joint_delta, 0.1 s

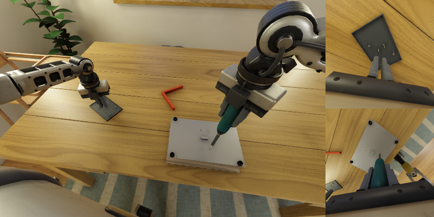R joints 89 31 -82 114 -88 97 117, 372 -75 253, 0 0 -100, -56 -83 0, 31. L joints 48 63 -62 78 -103 75 39, 444 425 50, 0 -5 -100, 46 -89 5, 9. Torso joints 436. Base. Head 18 50. Camera 113 24 544, 61 20 -77, 31 -95 0

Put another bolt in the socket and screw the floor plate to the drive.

R501500501500501501500490 L495490492500468496578501 B500500500 E500500
